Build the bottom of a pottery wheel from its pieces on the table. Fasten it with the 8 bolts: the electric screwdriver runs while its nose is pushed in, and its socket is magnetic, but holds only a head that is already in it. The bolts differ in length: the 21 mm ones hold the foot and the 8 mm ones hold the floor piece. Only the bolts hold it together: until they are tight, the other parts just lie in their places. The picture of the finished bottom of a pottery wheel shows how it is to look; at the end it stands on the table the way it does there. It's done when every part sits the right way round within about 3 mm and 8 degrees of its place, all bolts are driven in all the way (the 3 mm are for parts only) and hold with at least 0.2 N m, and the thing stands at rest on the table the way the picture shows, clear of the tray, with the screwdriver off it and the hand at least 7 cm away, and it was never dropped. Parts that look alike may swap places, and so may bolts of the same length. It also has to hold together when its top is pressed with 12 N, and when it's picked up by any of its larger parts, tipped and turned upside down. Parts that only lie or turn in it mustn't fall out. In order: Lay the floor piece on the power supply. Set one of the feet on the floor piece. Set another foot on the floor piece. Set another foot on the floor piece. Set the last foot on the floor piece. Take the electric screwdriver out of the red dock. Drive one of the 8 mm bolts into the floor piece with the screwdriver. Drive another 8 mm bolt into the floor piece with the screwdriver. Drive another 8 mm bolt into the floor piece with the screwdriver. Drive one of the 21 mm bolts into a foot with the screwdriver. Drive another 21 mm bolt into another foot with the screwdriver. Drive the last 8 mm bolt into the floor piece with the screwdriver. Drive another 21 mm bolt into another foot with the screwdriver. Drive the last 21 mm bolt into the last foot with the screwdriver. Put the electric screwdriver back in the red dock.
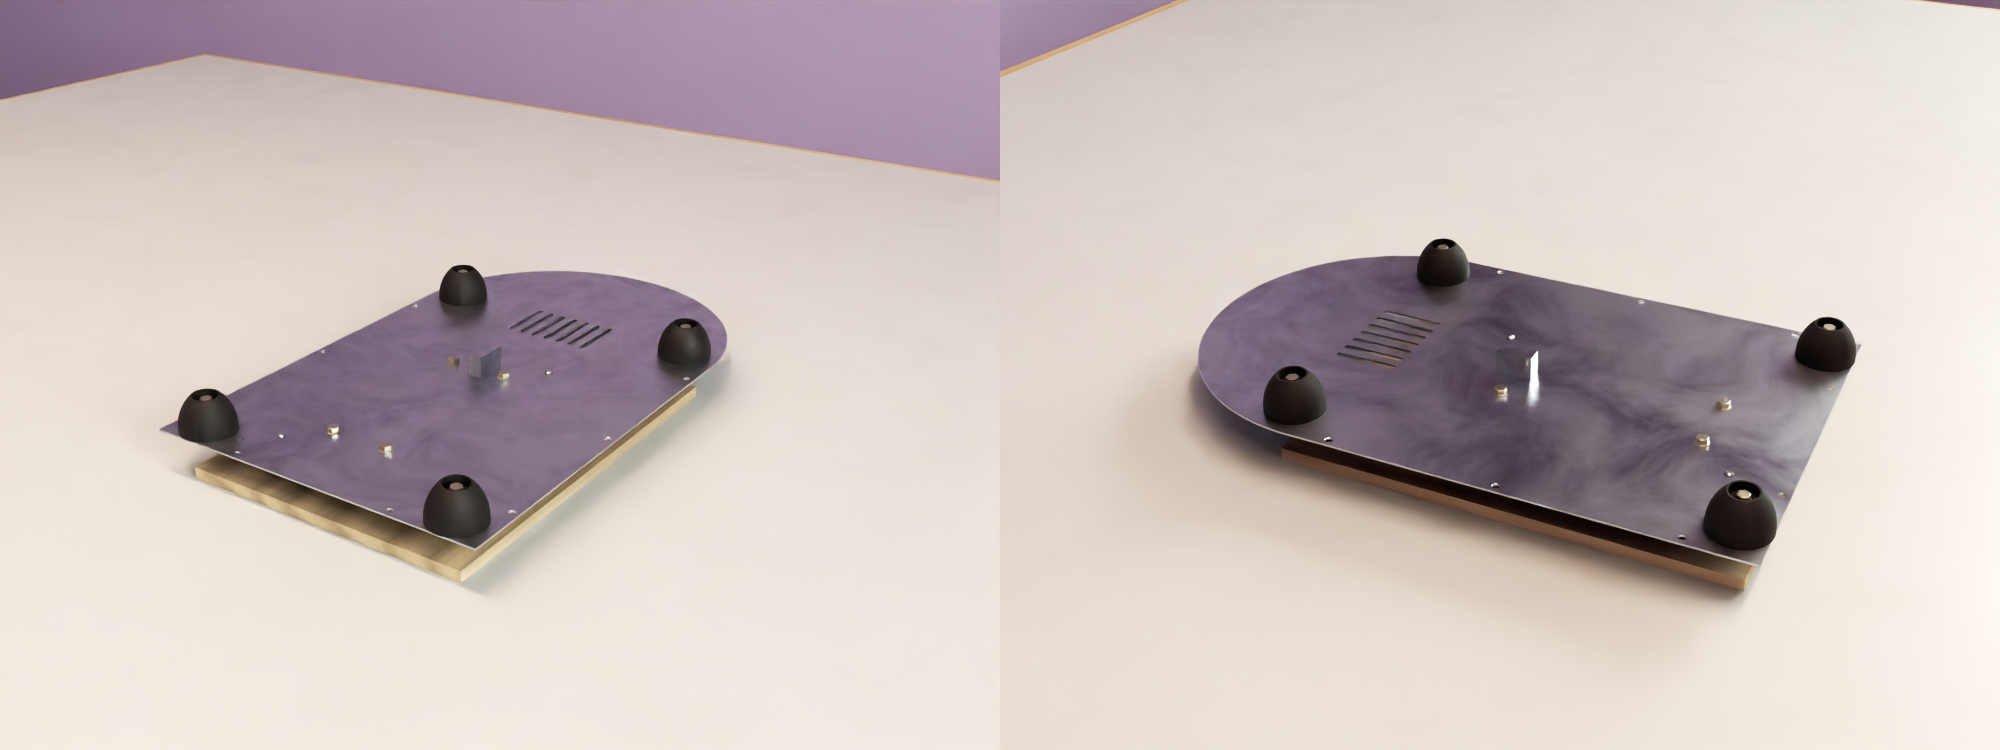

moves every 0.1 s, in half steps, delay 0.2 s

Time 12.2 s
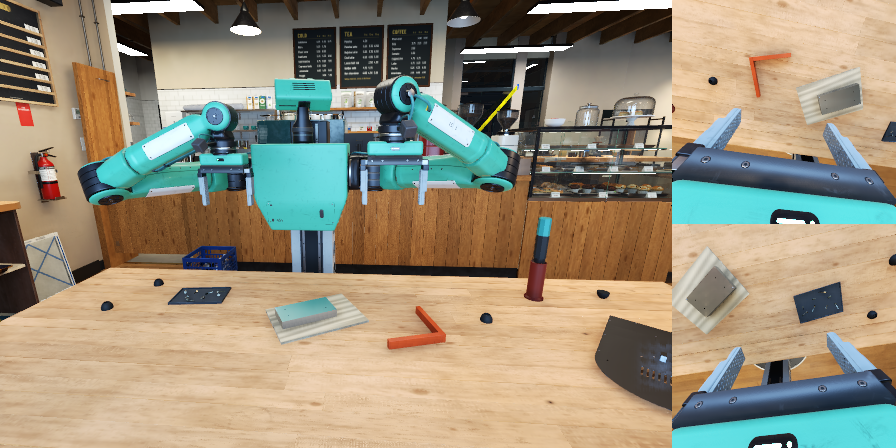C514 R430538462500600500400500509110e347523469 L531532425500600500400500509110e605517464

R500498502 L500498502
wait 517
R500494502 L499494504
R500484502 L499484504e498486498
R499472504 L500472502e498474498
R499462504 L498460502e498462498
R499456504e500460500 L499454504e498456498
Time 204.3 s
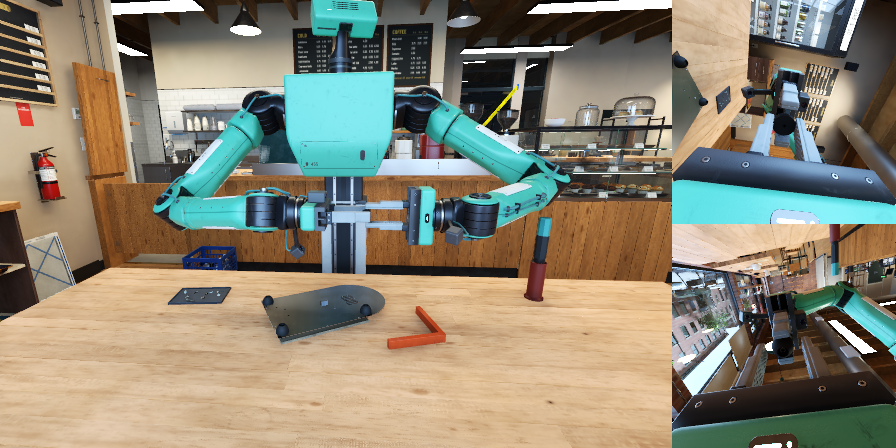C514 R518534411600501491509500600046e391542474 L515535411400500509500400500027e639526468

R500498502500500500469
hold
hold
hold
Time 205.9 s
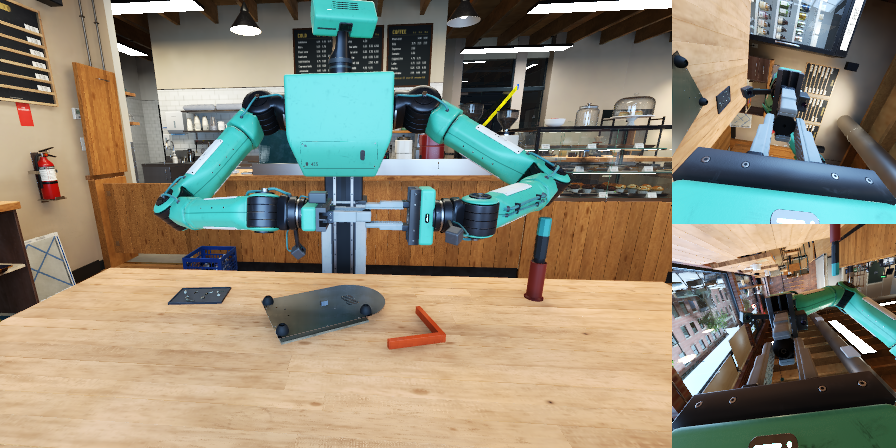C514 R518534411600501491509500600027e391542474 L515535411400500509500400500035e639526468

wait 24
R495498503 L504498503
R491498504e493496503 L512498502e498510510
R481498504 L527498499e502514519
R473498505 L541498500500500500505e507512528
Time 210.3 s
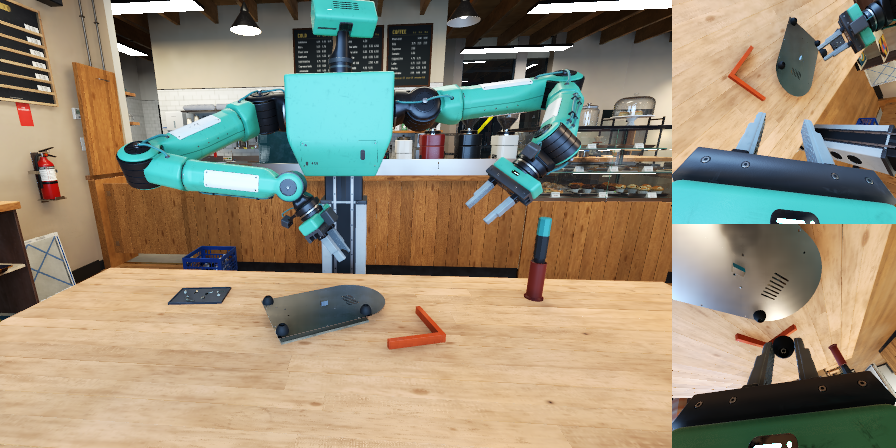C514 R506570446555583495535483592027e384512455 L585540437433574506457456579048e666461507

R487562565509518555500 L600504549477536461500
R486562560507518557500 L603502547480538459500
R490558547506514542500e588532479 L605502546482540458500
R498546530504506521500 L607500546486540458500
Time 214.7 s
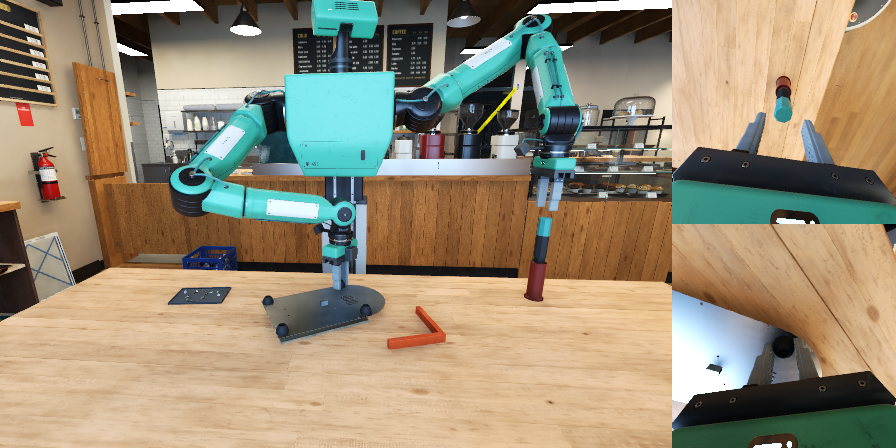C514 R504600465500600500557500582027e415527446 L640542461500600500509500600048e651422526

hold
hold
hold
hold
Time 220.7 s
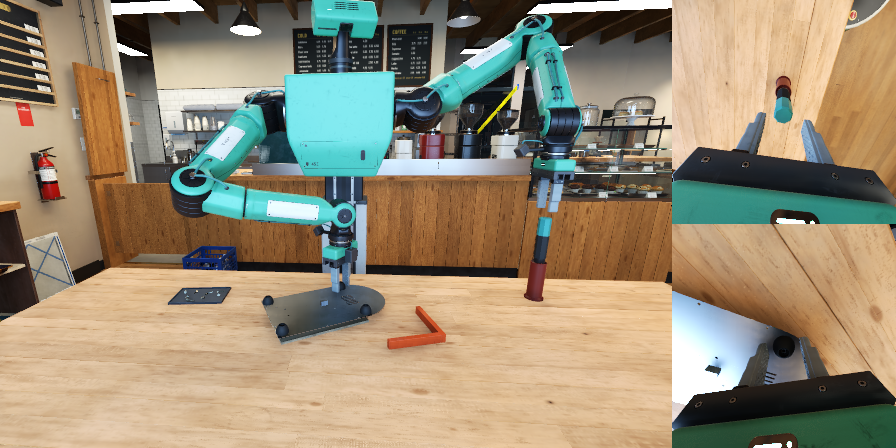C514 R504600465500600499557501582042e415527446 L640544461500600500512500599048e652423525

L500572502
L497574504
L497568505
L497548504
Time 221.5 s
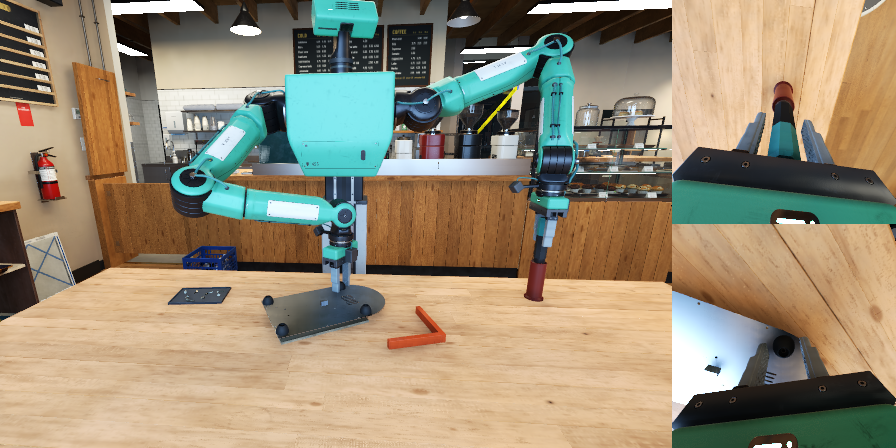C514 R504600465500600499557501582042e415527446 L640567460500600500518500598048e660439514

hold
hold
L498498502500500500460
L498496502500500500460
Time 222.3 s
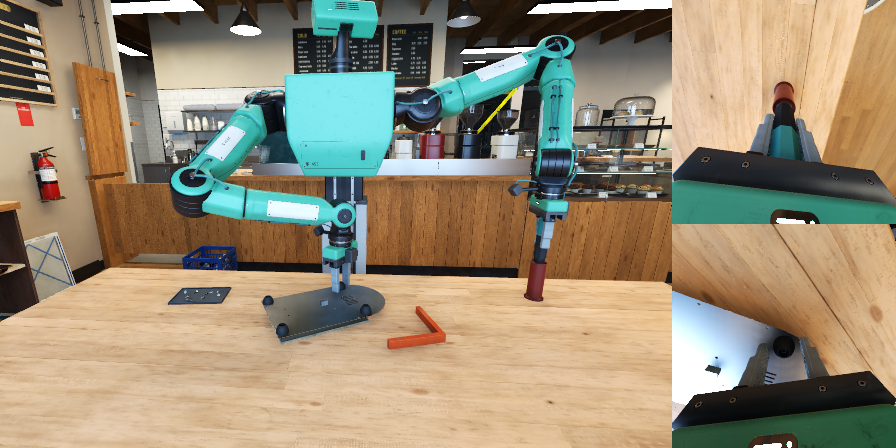C514 R504600465500600499557501582042e415527446 L640568460500600500519500598028e661440514

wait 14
R500498502 L500494502
R500492502 L500486502
R498484502 L498474502
R498472502 L497454504
R496462501 L500436502
R490450500 L500420502
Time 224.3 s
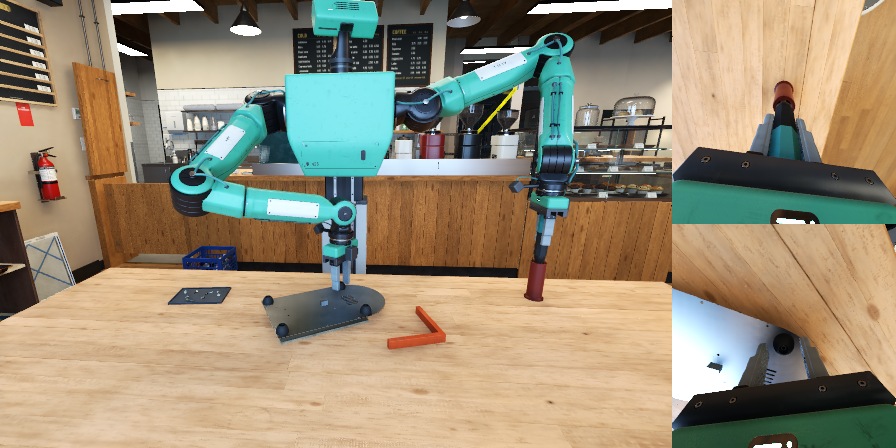C514 R504598465500600499557501582042e415526446 L640565460500600500519500598028e660438514

R475448501500506500466 L500412502
R448458504500524500500 L500408500
R424474503500540500500e421486527 L494412499
R412490502500544500500 L474420497
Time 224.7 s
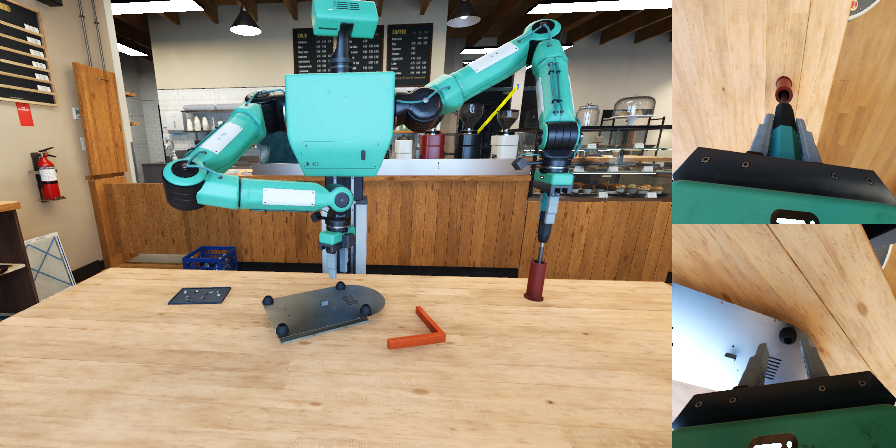C514 R501588465500600499560500580032e412522444 L641549460500600500519500598028e655427521

R409500504500542500500 L453434492e481472512
R412504509500540500500 L426464485
R412504509500540500500 L409488475500502502500
R409504508500542500500 L399502465496512509500
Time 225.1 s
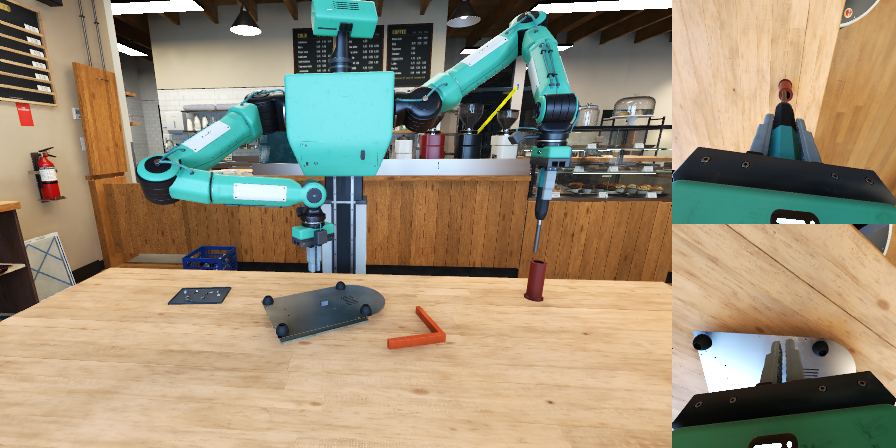C514 R481587466500600499583500555006e389520455 L632534458501600500519500598028e649418526

R409502506500540500500e412474570 L398506459492522517500
R407500507500540500500 L397508456490528520500
R409500506500540500500 L399510455489530522500e541580449
R411502506500542500500 L399510453487532522500
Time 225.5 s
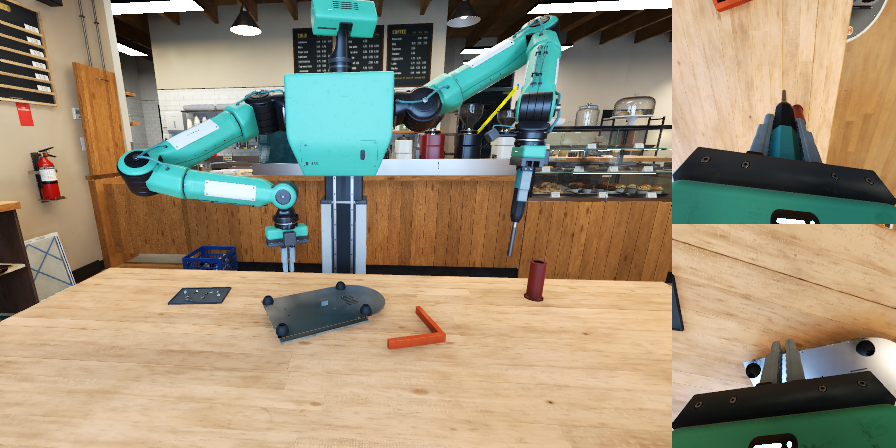C514 R464587466500600500595500532006e375517466 L614535451493600498529504596028e654425520

R412504502500542500500 L400512451486530520500
R413502505500540502500 L400512451486530520500
R415500507500540502500 L399514453486530520500
R419502508500538500500e457456571 L404512460484526519500
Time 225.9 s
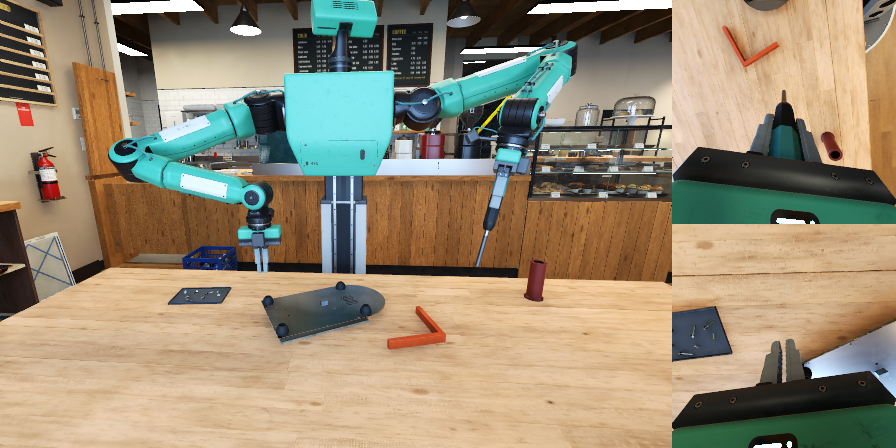C514 R444588467500600500600500499006e357508488 L590539439476597492549519585028e664452506

R423506507500536500500 L408510469482524517500
R420504504500536500500 L405508476480526516500e473686460
R414504503500538500500 L394510480480530518500
R407502504500540500500 L388510489476532520500
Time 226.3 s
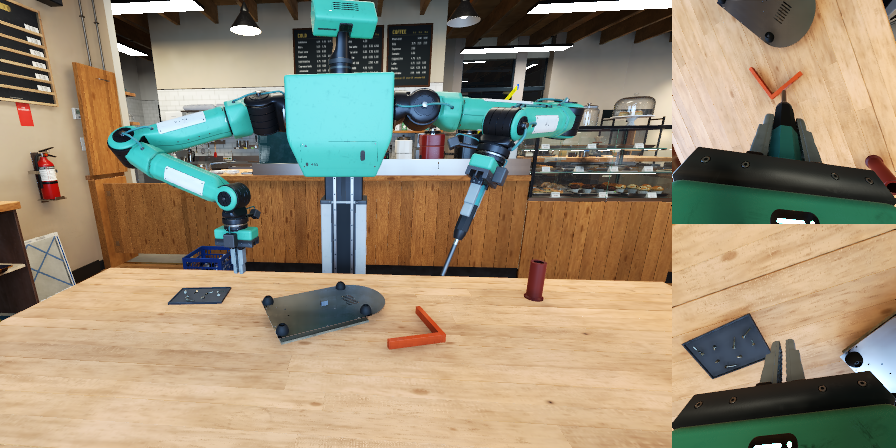C514 R430589468500600500597500476006e350501499 L574541432464592487560533573028e665484500

R409502508500540500500 L387512495473532521500
R412500509500540500500 L389510504471530521500
R415502507500540500500 L392510511471528521500
R425502505500534502500 L401510515474526517500
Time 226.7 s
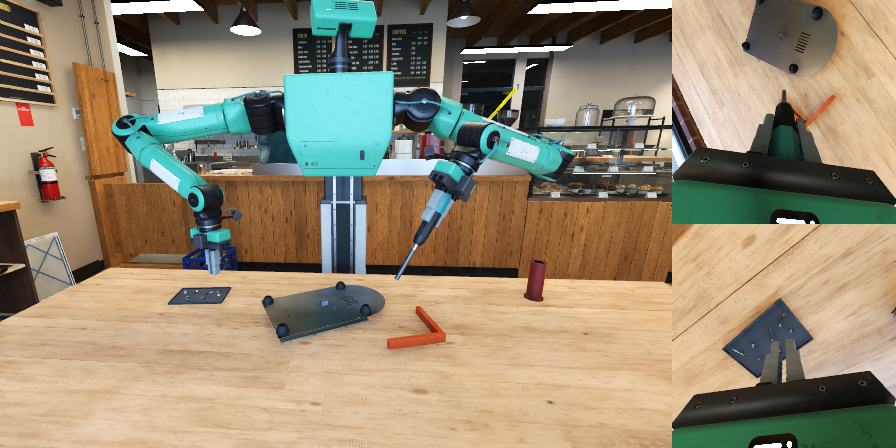C514 R411589469500600500586500449006e344491515 L550544429448584482568553551028e656513491

R440502504500528502500 L413508515476522516500
R459502502500520500500 L438504514482516511500
R475500503500512500500 L463502511488510508500
R489498504500506500500 L484500507493504505500
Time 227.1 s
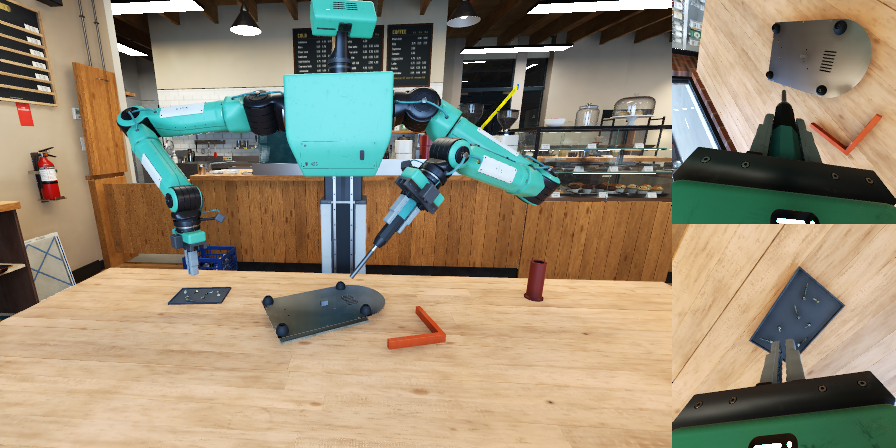C514 R395590470500600500571500430006e343483526 L529547432435573478568569526028e644532486

hold
L501498504
hold
hold
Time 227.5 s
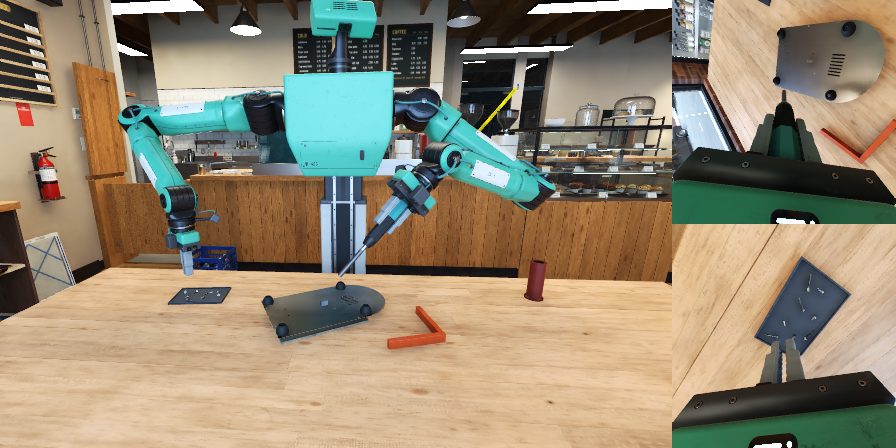C514 R394590470500600500569500428006e343483527 L527547433433571477567571523028e643533486

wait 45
R500502500
R500510500
R502524502
R504540503500498500500
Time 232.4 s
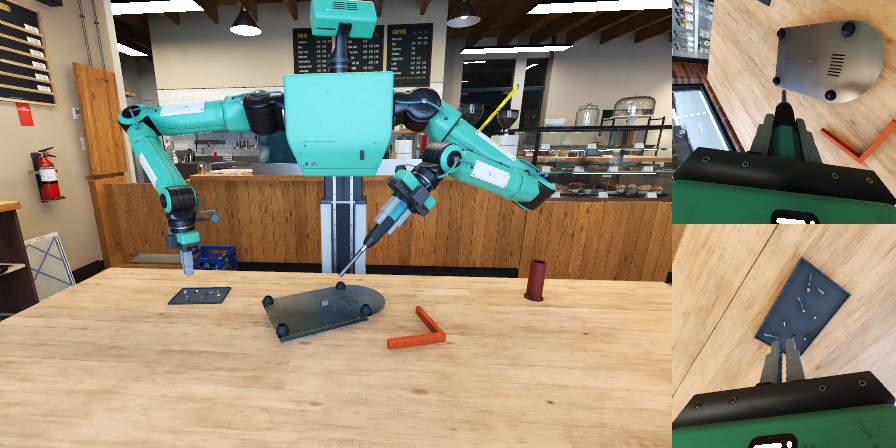C514 R394590470500600500569500428006e343483527 L527547433433571477567570523028e643533486

R504550501
R502552498498496502500
R502544498
R502530500
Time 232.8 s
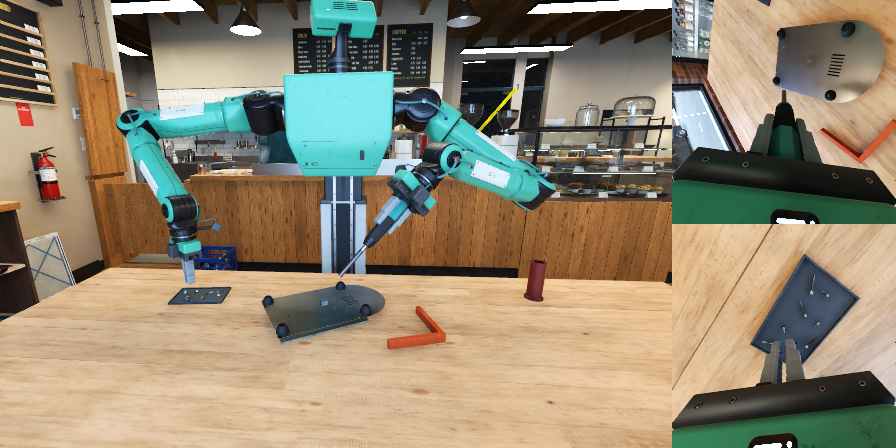C514 R394600470500600500570500429006e343488522 L527547433434571477567570523028e643533486

R504516503500500500500e501506484
R502508502
R502502500
hold
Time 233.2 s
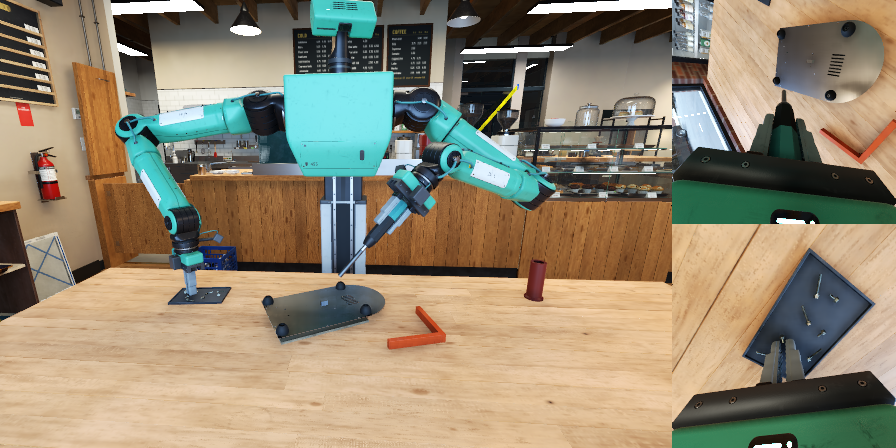C514 R395606470500600500571500429006e344491519 L527547433434571477567570523028e643533486

hold
R502498502500500500494
hold
hold
hold
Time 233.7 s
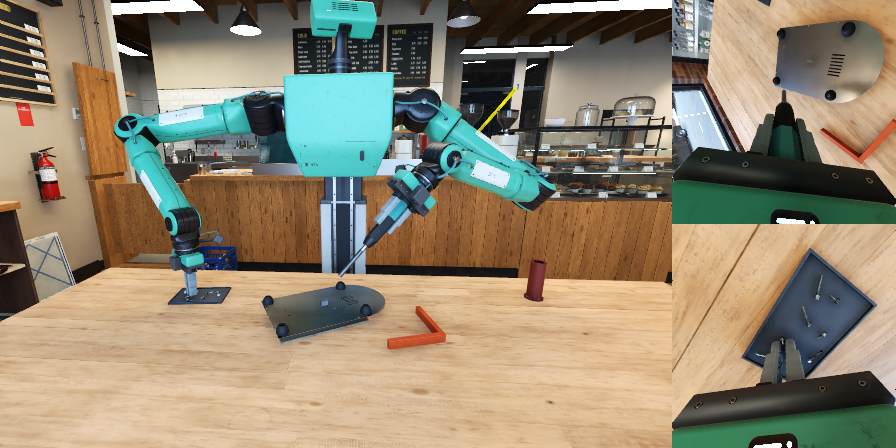C514 R395606469500600500571500429003e344491519 L527547433433571477567570523028e643534486

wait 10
R500494500 L500498502
R500488500 L496500501
R502474500 L492502498
R505462497 L486504497
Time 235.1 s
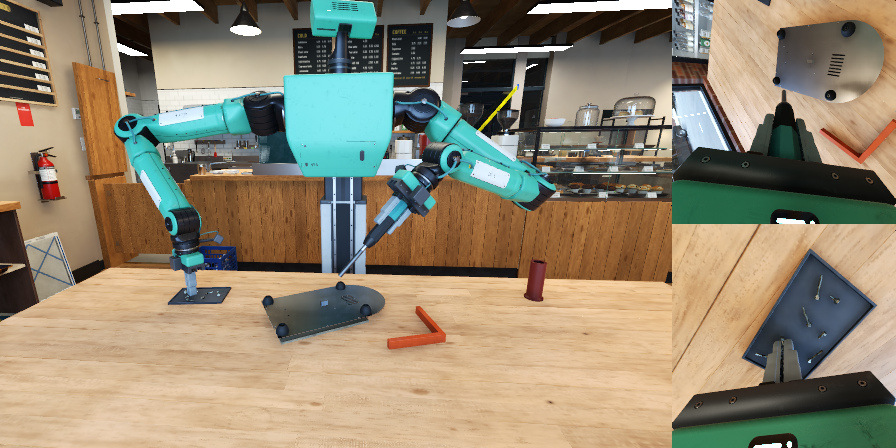C514 R395606469500600500571500429001e344490519 L527547433433571477567570523028e643534486

R526460481501504496500 L481506494
R555468460504508489500 L475510493
R579480445507512485500 L467518489e462534488
R583490442507514485500 L462522488
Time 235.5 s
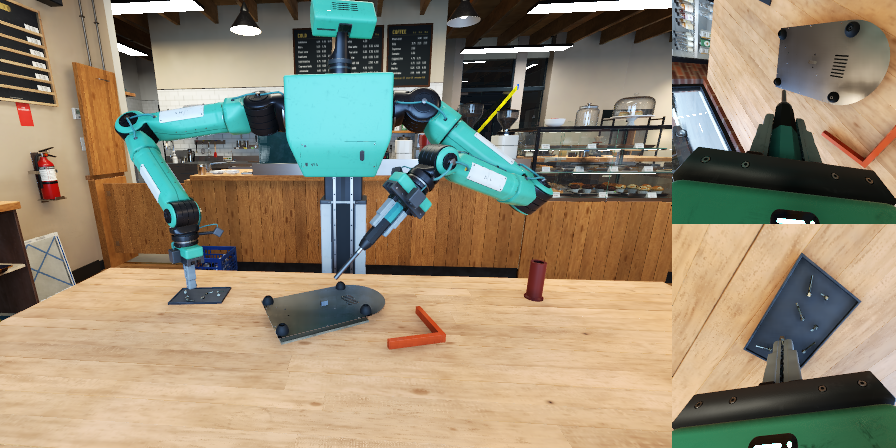C514 R396599468501600500570499429001e343488520 L524548432433571477567571523028e640537484

R586492438505514485500 L457522489
R586492438505514485500 L459520490
R589492434507514485500 L463518490
R591492435508514483500 L467514491
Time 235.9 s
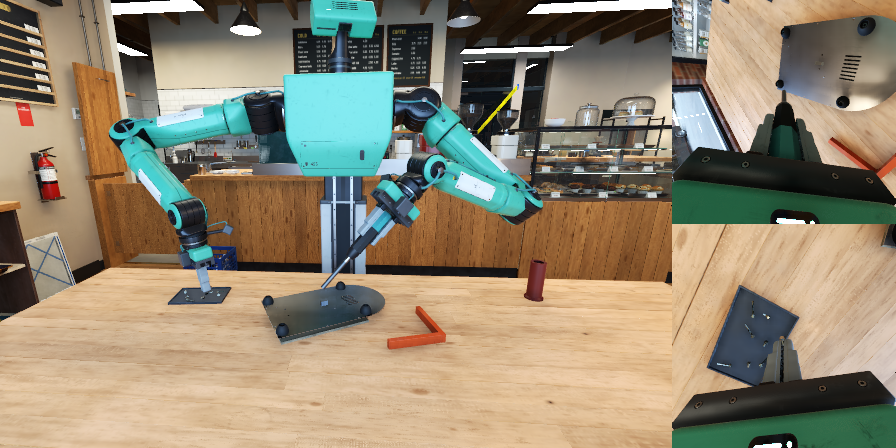C514 R413597455511599504563496422001e347496507 L516553429433571477567570523028e631544481

R589492436508514483500e538532424 L473512492
R587490436507514485500 L478508496
R589490436509514486500 L486504497
R588492438509512486500 L492500498
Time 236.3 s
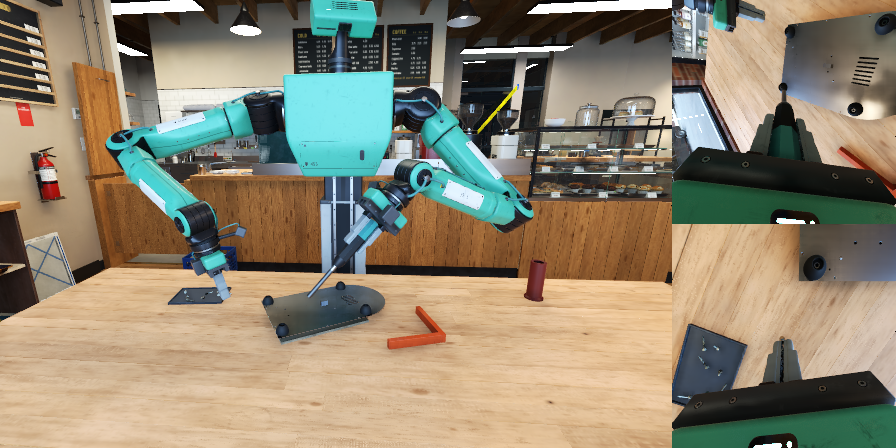C514 R431595442523597508554494416001e353504492 L509557426434571477567570523028e624548478

R586492438509512486500 L496498499
R586490438509514486500
R589490436509514486500
R589492436509512486500e564526436
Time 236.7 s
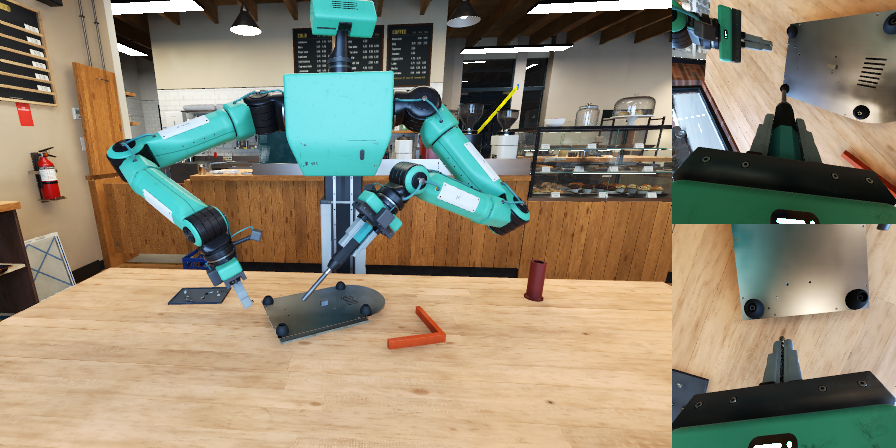C514 R451594426535593512544495410001e366512474 L506558426434571477567570523028e622549477

R590492437511512486500
R590488441511512486500
R576482458508510489500
R551478482
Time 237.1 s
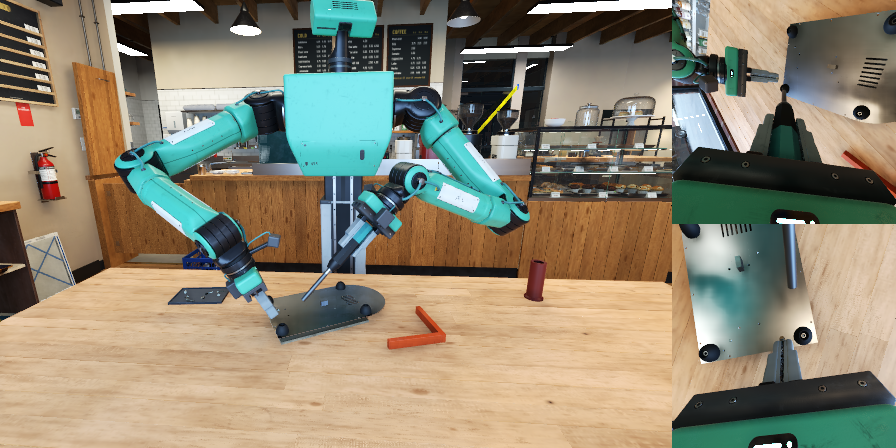C514 R467593414545588516537498407001e376516464 L506558426434571477567570523028e622550477

R527480499
R513484507
hold
hold
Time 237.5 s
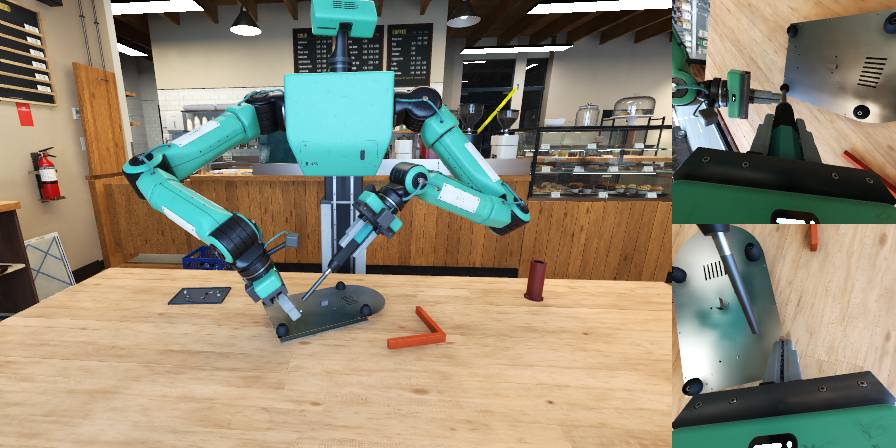C514 R479589409549585517532500405001e384518458 L506558426433571477567571523028e622549477

hold
hold
hold
hold
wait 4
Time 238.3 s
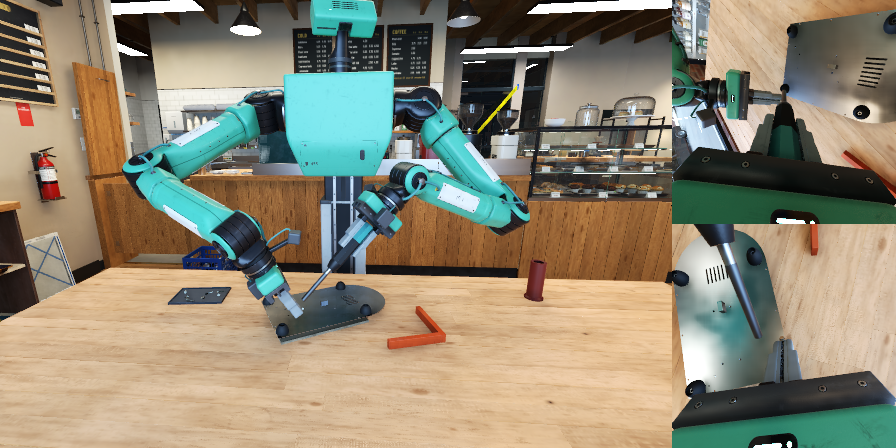C514 R480588409549585517532500405001e384518458 L506558426433571477567570523028e622550477

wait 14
R501498504
R500498512
R496498520
R494498527
R492498529
R493498525
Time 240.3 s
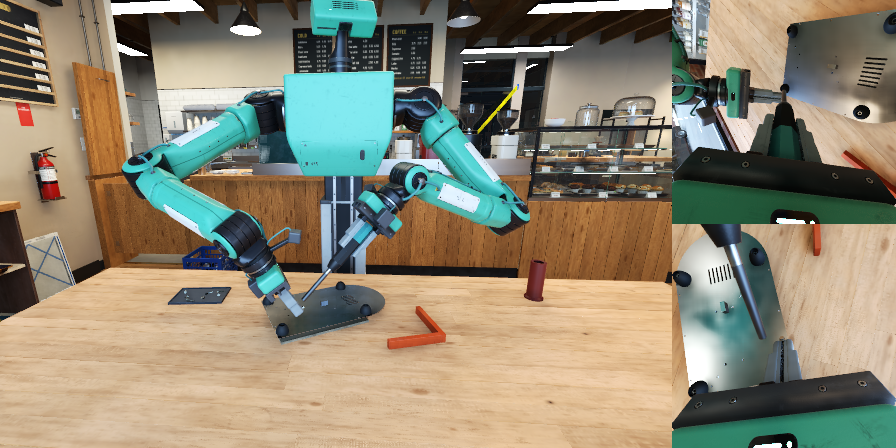C514 R480588411549585517532500405001e383518459 L506558425433571477567570523028e622550477

R496498518
hold
R499496504
hold
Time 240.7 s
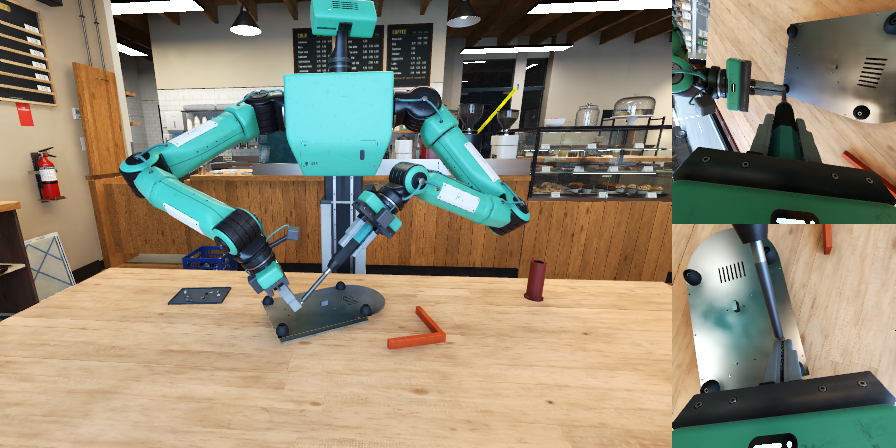C514 R479588416549585517532500405001e380518461 L506558426433571477567570523028e622550477

hold
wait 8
R502496502
R504496503
R504494503
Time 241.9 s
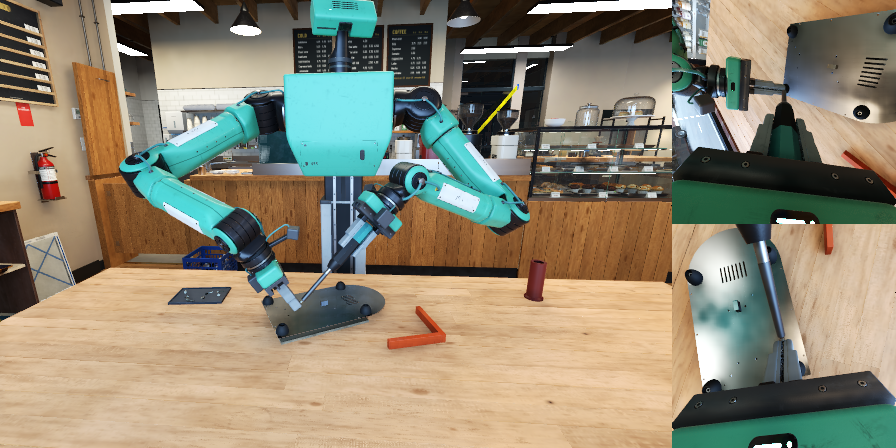C514 R478588416549585517533500405001e380517462 L506558426433571477567570523028e622550477

R504494503
R504492503
R505494503
R507492506
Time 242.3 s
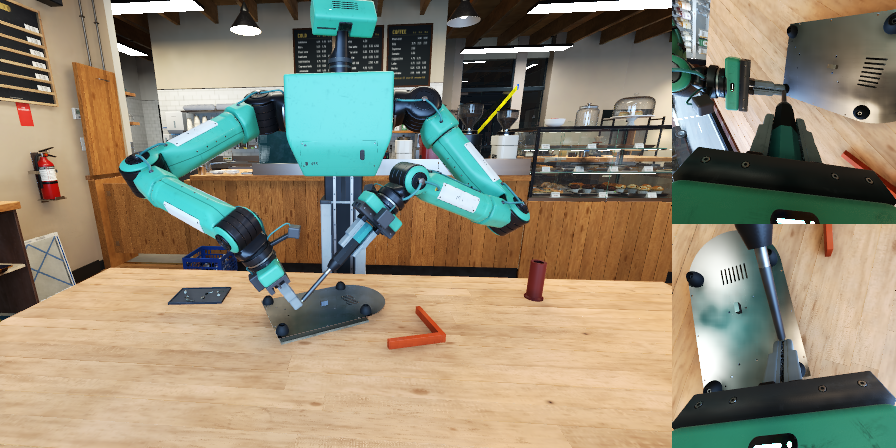C514 R479587416549585517533500405001e380517461 L506558425433571477567571523028e622550477

R500498502 L500498502
hold
hold
hold
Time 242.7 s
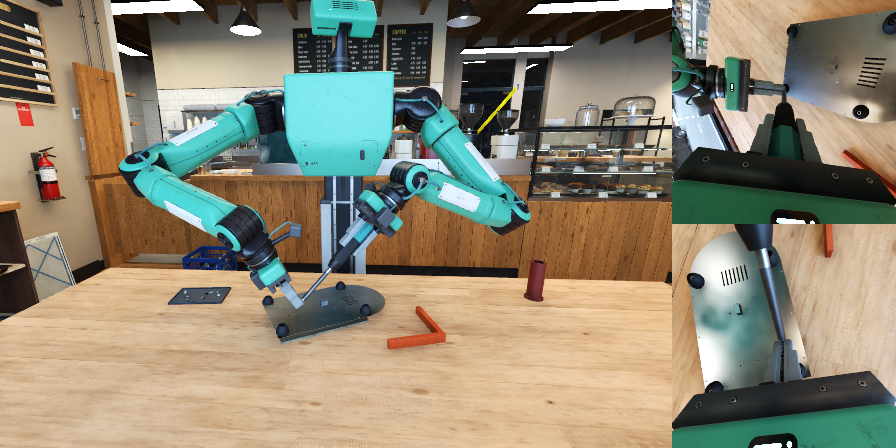C514 R479587416549586517533500405001e380517461 L507558426433571477567571523028e622549477

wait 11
R502498502 L500498502
L500498502509490504500
L498498502529470510500
L498498502542454515500
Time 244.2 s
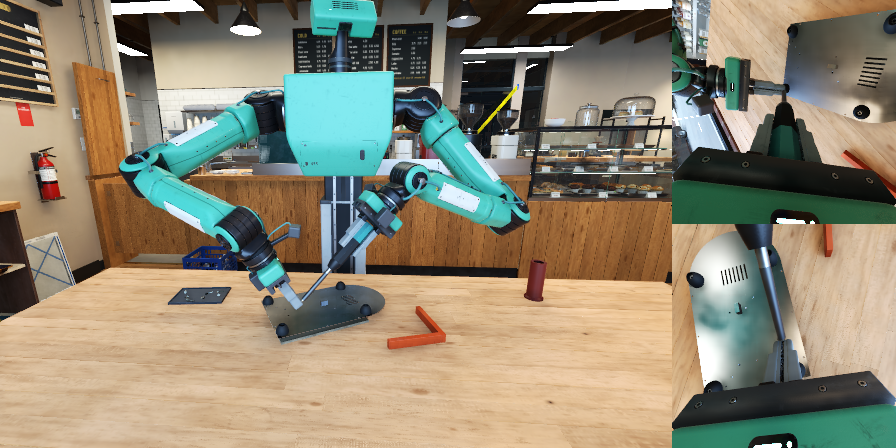C514 R479587416549585517532500405001e380517461 L506558426433571477567571524028e622549477

L497500504549448518500
L500500502551446519500
L500498502551446519500
L500498502549446518500
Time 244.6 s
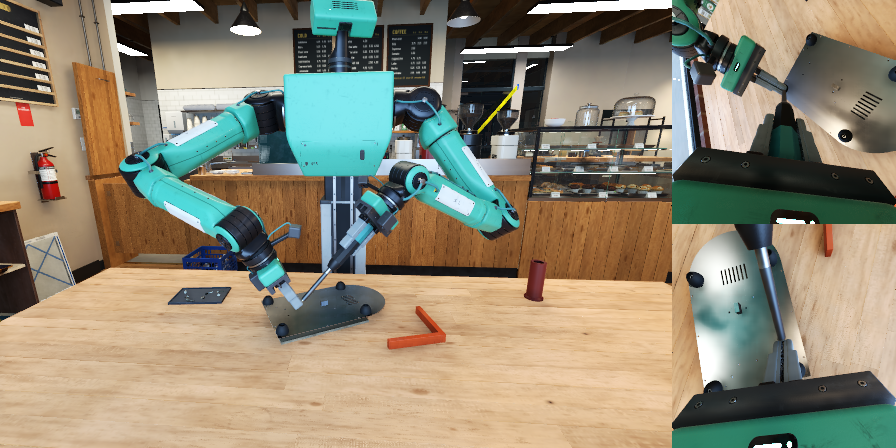C514 R479587416549586517533500405001e380517461 L506558426434571477546563563028e617554481

L499498504549446518500
L500498502549446518500
L498498502549448518500
L498498502538462514500
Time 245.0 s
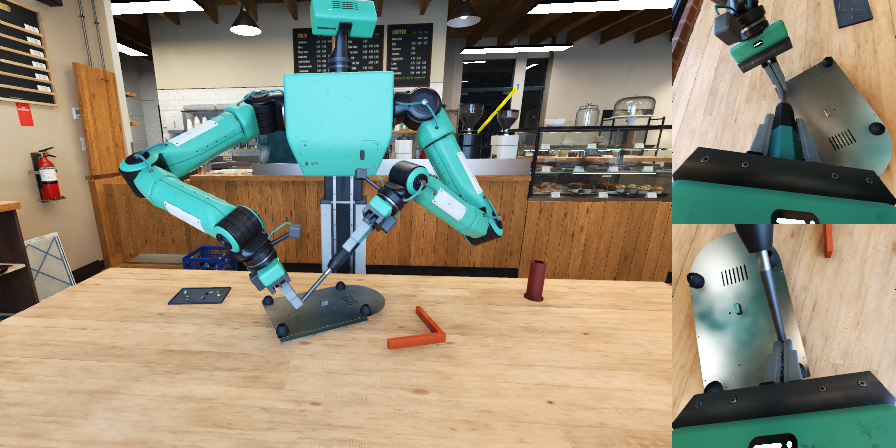C514 R479587416549585517533500405001e380517461 L506558426434571477508537593028e610561487

L500498502509490504500
L500498502490510498500
hold
R502498502 L500498502
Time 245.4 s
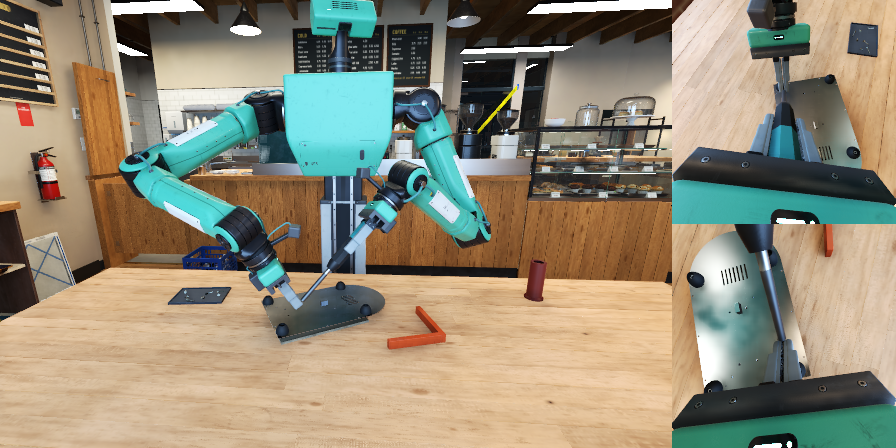C514 R479587416549585517532500405001e380517461 L506558425434571477489521597028e605564491

hold
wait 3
Le568448447
hold
L504498501500502502500
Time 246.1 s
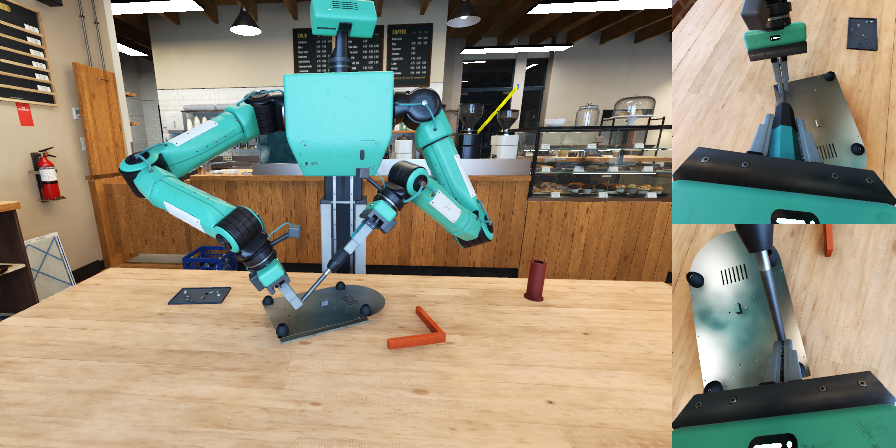C514 R479587416549586517533500405002e380517461 L506559426434571477491522597028e609561487

hold
hold
hold
hold
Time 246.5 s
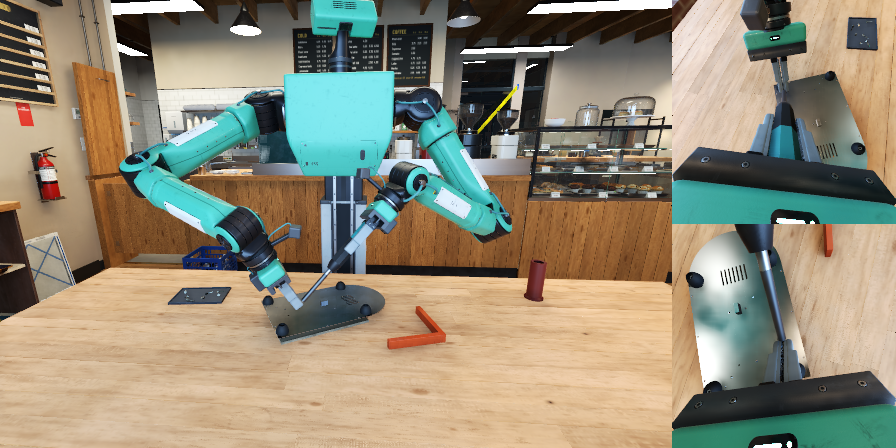C514 R479587416549585517533500405001e380517461 L506559425434571477491523597028e614557484

hold
R502498502500500500514
R502498502500500500512
hold
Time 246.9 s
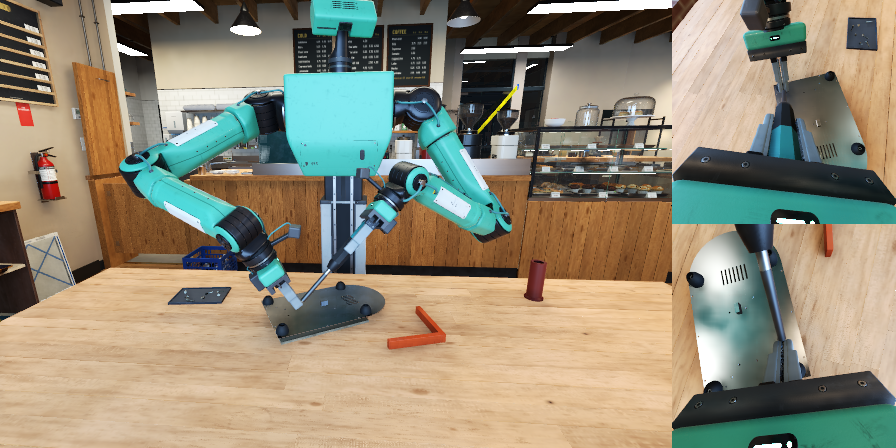C514 R479587416549585517533500405003e380517461 L506559425434571477491523597028e614557484

hold
hold
hold
hold
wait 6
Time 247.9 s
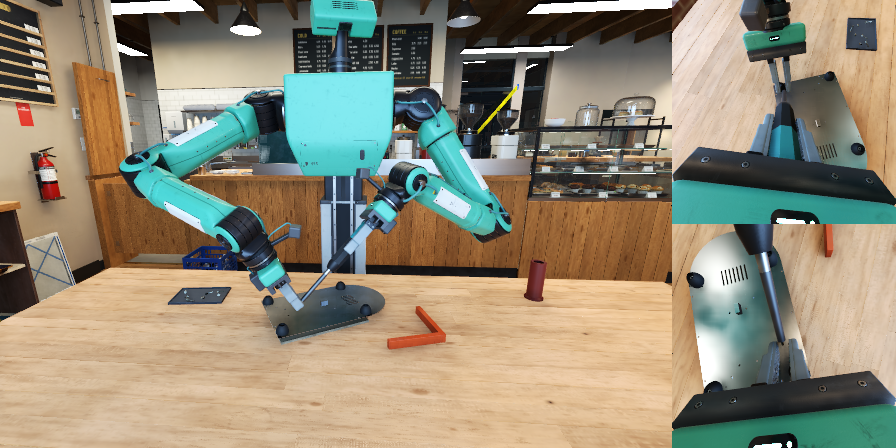C514 R479587416549585517533500405013e380517461 L506559425433571477491523597028e614557484

hold
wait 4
R500500502
R498502502 L502494502
R491506502500500500497 L504492503
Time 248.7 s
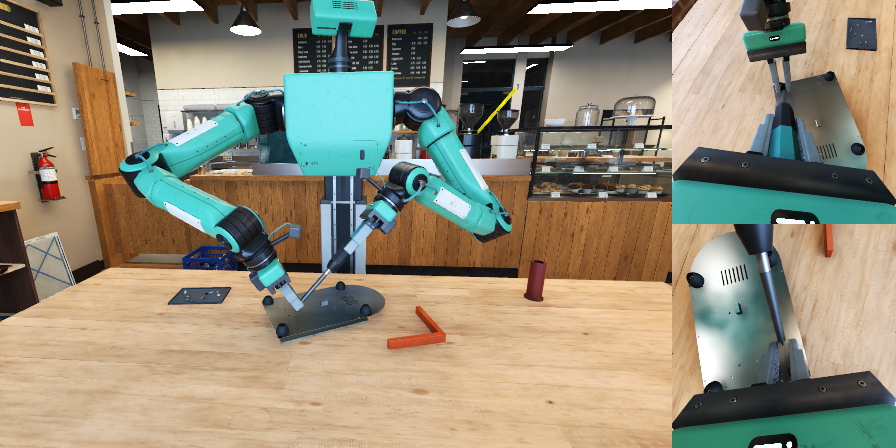C514 R479587416549585517533500405013e380517461 L506559425433571477491523597028e614557484

R478510506500500502507 L509488504
R458510516499502506500 L511484506
R434506532496502509500 L512480511500500498500
R415502546495502513500 L505478515502500492500
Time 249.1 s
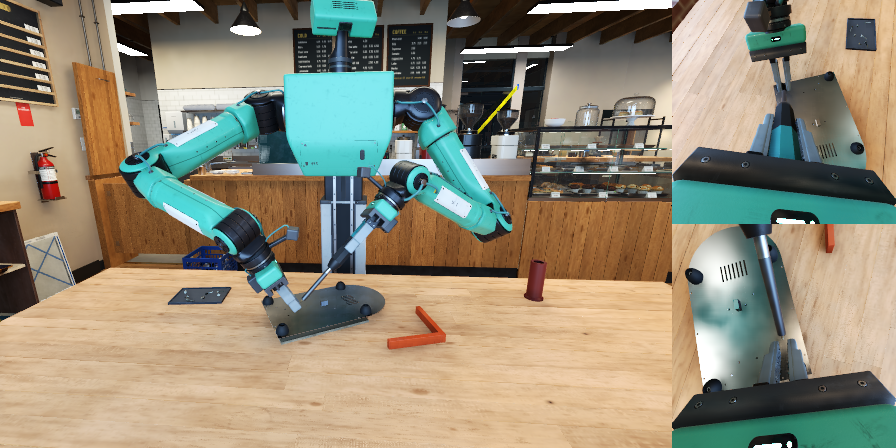C514 R476589417548586517532500405010e378517464 L507557426433571477491523597028e615557484

R408500551497504516500 L490484520507502475500
R408500551496504518500 L477488524510504461500
R408502553496504518500 L469490522512506453500
R409502555496502518500 L464490525514506452500
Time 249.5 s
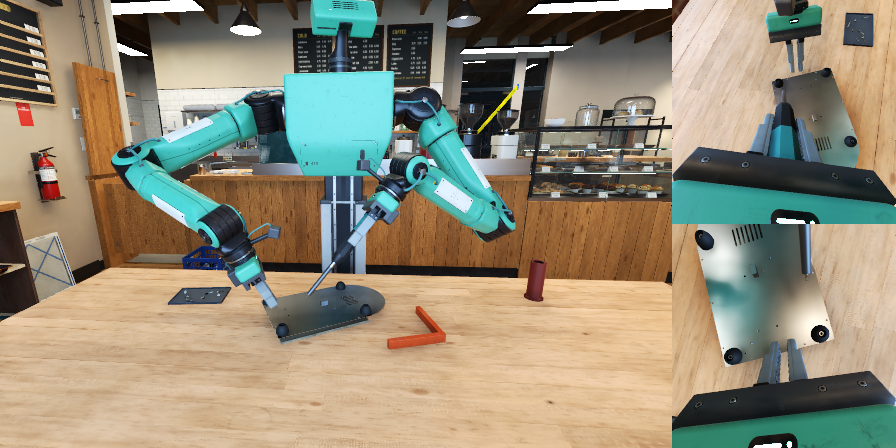C514 R461590424541590513530500405010e368513472 L508555428439577479493521598028e613556479

R411502555497502516500 L464490527514506452500e405460387
R412502553497502516500 L466490526514506454500e418436383
R410500551497504516500 L471494521514506454500e426424391
R410498549496504518500 L478498520513504458500e432430415
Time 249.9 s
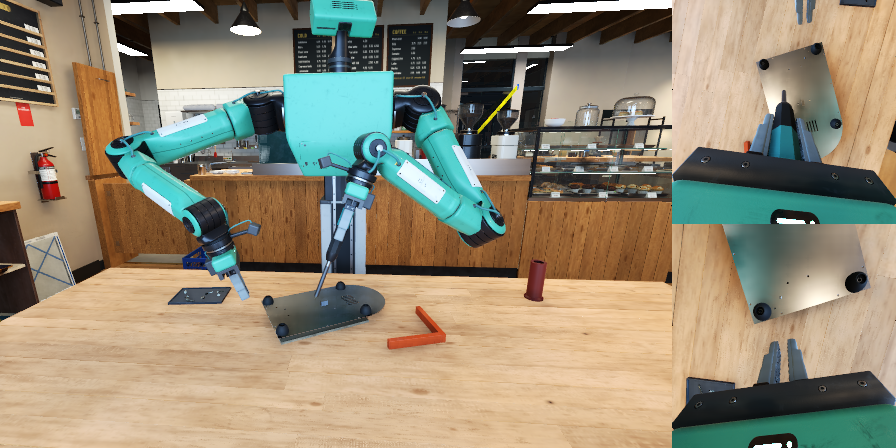C514 R440590436529595510528501404010e355505488 L500553434473596490504511599028e591547450

R410496551494504517500 L482506517510502469500e451444441
R414498552494504517500 L487516514506502483500e475462464
R413498554495504515500 L492520511e494478480
R410498553496502518500 L496520507500500498500e502484488
